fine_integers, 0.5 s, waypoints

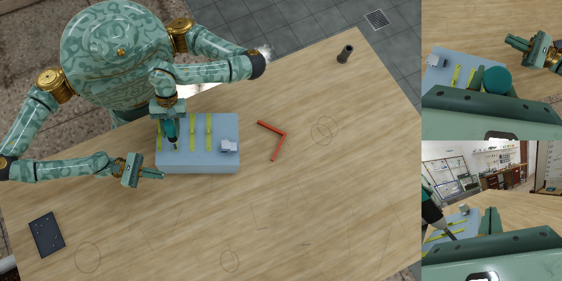R 551 -35 227, 58 82 -3, 82 -58 -1, 2. L 454 54 296, 51 -21 -84, -39 -92 0, 33. Base. Camera 864 7 1384, -29 13 -95, 43 90 0
55129,-3456,22678,-16781,-8631,-16168,176,45397,5365,29587,28467,-5799,8529,3279,0,0,0

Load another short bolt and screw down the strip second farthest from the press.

55088,-3482,22703,-16775,-8632,-16174,0,45093,5146,29631,28535,-5899,8614,104,-7,-8,-3
